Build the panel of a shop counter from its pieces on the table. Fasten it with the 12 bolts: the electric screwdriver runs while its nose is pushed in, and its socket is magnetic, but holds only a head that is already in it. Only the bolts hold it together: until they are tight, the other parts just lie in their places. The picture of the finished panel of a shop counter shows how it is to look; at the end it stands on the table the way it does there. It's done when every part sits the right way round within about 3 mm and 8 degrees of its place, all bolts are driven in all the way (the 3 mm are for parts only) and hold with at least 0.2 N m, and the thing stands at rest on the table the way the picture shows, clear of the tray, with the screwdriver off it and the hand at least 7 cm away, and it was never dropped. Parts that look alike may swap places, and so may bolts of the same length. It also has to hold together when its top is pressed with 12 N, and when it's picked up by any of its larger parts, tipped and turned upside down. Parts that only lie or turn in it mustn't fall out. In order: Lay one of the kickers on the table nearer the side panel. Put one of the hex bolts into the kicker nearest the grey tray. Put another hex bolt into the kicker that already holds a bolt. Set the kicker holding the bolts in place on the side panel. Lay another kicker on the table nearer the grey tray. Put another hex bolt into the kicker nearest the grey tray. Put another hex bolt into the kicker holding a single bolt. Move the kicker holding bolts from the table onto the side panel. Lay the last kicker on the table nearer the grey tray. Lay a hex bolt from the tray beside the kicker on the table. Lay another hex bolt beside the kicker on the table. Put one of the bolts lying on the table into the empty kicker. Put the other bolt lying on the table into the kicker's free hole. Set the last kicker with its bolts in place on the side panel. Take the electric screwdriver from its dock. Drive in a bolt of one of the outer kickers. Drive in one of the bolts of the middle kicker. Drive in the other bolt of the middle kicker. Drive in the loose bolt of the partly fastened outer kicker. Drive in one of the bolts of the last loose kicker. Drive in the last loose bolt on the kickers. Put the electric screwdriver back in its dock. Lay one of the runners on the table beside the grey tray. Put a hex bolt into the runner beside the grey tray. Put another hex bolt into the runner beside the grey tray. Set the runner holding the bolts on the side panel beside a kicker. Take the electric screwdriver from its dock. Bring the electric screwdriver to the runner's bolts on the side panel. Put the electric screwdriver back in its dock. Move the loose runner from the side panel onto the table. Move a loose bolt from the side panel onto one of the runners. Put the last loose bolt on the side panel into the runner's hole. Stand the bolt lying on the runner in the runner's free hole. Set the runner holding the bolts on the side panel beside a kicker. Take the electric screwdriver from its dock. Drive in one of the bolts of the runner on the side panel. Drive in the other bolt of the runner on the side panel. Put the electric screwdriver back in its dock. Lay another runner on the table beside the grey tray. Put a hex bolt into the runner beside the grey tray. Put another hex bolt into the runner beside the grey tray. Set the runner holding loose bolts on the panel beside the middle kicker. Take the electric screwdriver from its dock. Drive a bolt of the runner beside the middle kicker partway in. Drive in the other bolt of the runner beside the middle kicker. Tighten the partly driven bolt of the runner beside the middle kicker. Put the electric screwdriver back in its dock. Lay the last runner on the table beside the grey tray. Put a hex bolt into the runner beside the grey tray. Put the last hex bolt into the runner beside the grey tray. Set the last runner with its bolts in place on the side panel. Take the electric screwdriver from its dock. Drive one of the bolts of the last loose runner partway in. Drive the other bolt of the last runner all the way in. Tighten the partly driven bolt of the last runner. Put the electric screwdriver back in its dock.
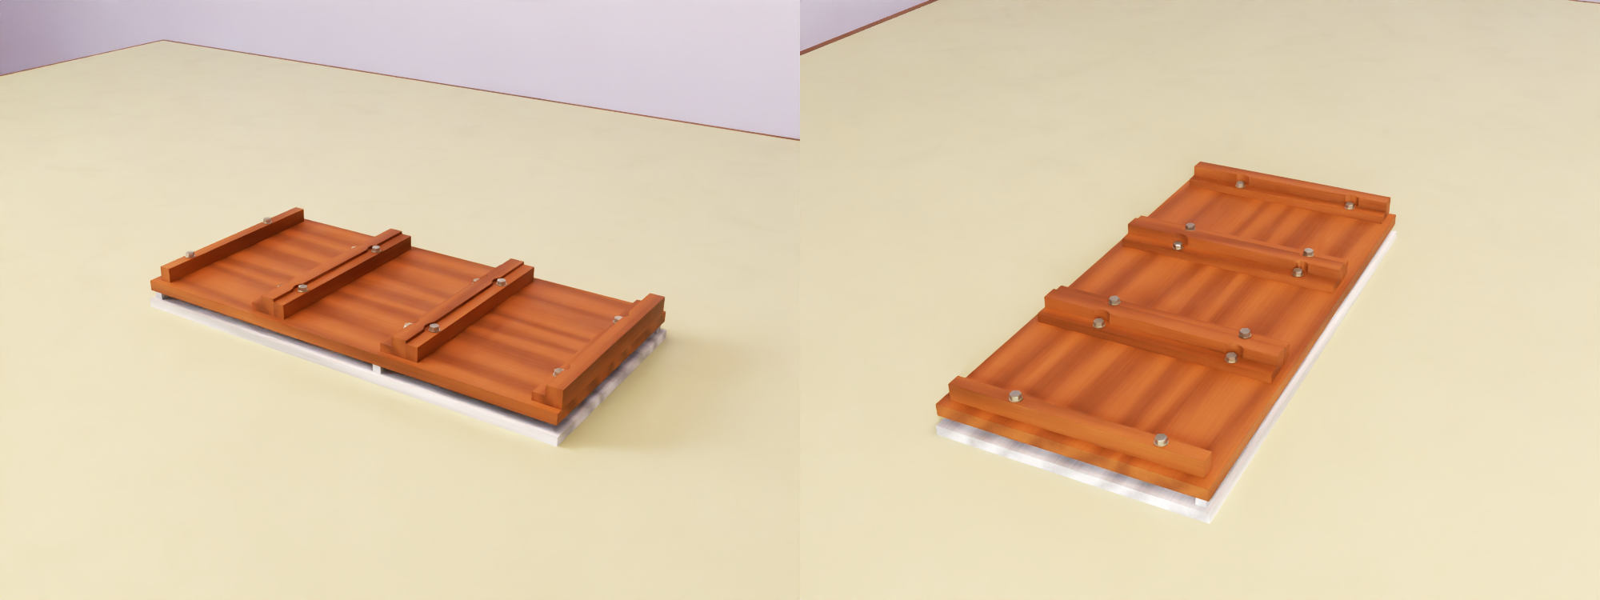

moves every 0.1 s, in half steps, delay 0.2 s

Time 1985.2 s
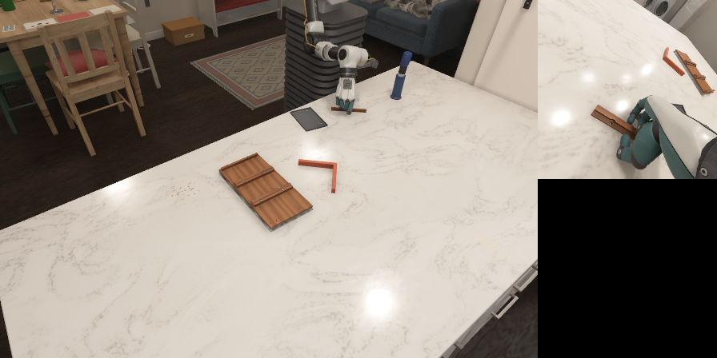C542 R578709588505599510486511402013t517527607i517566608m507545563r490543556l478542551e551674681

R489474496498498501500i500499500m500500506r500499506l501499505
R472470487t500505499i501489500m500500507r500499507l501499506
R450474477496498502500t500505500
R430478464495500503500i501495500
R415482451493498503500i500497500
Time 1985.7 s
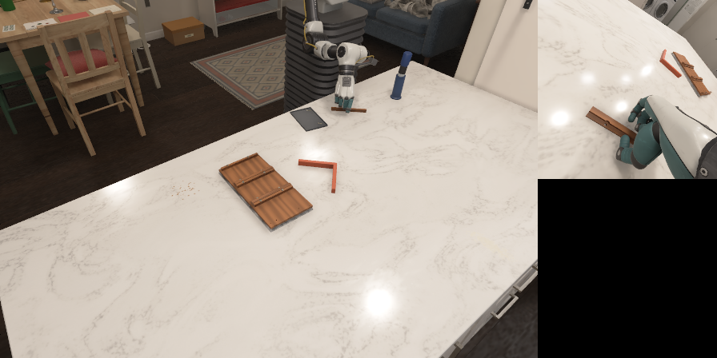C542 R575705586504599510486510401010t517529606i518563608m507544573r490540565l479539559e547673679

R408486444493498503500i500499500
R407490446493498503500t500502500
R409492452493500503500t500503500
R419492458493498503500t501502498i501496498m500500499r500500499l500500499
R434492467493498503500t501506497i501493497m500500497r500500497l500500498
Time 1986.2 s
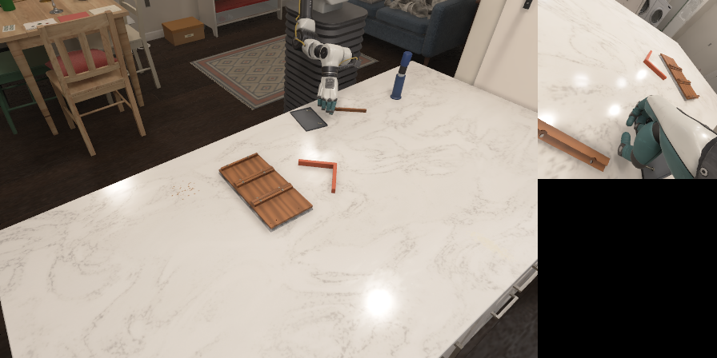C542 R553703573501600504488505401004t517532607i518559608m507544575r490540566l479539560e534666672

R451492476t501508496i502491496l500500497
R470492488t500500501i500503501m499500501r500500501l500500501
hold
Rm500500502
Ri499502501
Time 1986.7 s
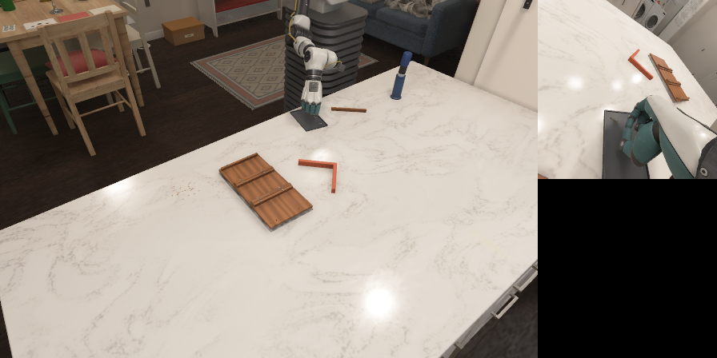C542 R540702566500600501489501401000t518538605i519555606m506544573r490540565l479539559e529662669

hold
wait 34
R503498501497500499500
R508502498
R516510492496502500500
R524514485494502501500
